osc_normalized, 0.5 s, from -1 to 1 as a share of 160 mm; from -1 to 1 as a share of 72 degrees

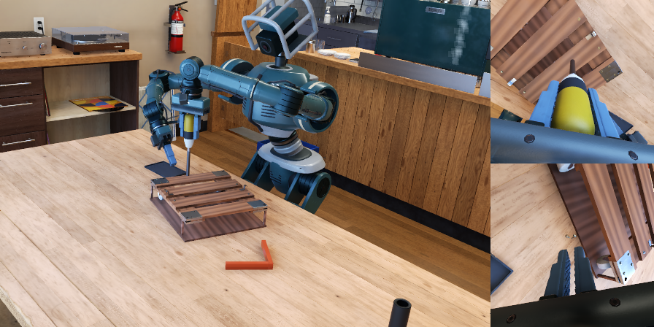R 429 -102 92, 3 68 -74, 35 68 64, 8. L 513 96 270, -1 0 -100, 41 -91 0, 35. Base. Camera 1506 1363 803, -65 -66 -36, -73 68 8

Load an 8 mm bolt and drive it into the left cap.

[0.026, 0.076, -0.025, -0.276, -0.314, 0.484, 0.84, 0.322, 0.586, -0.056, -0.001, 0.001, 0.017, 1.00, 0.000, 0.000, 0.000]
